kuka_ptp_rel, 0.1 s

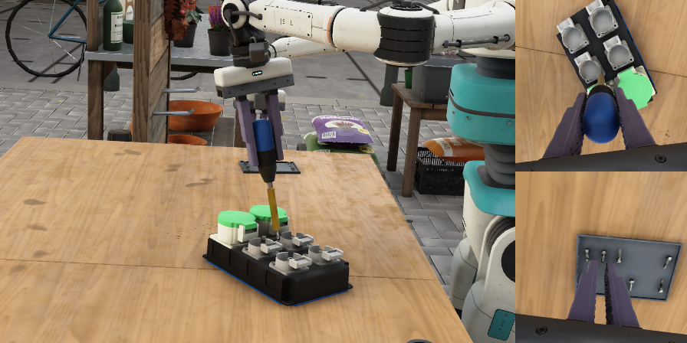R joints 64 36 -74 52 76 -77 -89, 576 -343 798, 0 5 -100, -98 -22 -1, 11. L joints 85 48 -84 80 93 -102 -33, 484 319 971, -21 0 -98, 89 42 -19, 36. Torso joints 409. Base. Camera 337 1789 1363, 10 -96 -27, -99 -12 6

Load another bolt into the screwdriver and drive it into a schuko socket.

R: PTP_REL {A1 -0.05, A2 0.00, A3 -0.05, A4 0.10, A5 -0.16, A6 0.05, A7 0.23}
L: GRIP(0.3)
